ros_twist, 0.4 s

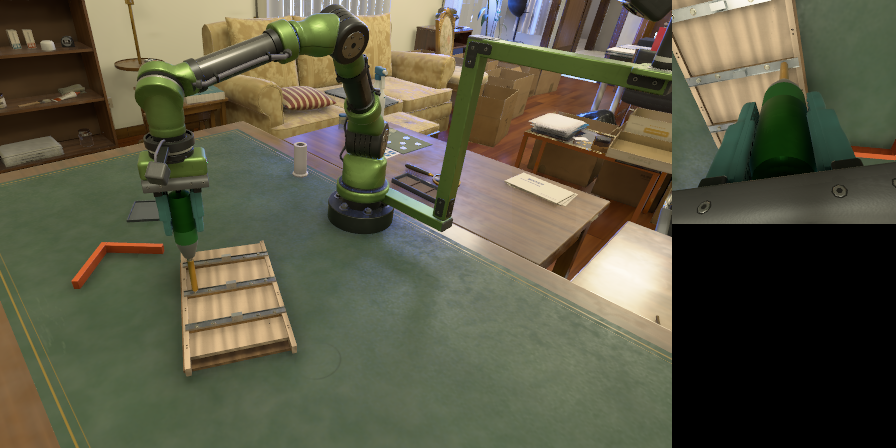R 481 38 946, 0 1 -100, 90 -43 -1, 38. Camera 721 629 1331, -60 -60 -53, -73 69 5

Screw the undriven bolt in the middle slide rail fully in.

twist: {linear: {x: -0.002, y: 0.003, z: 0.022}, angular: {x: 0.00, y: 0.00, z: 0.00}}
gripper: {position: 0.028}
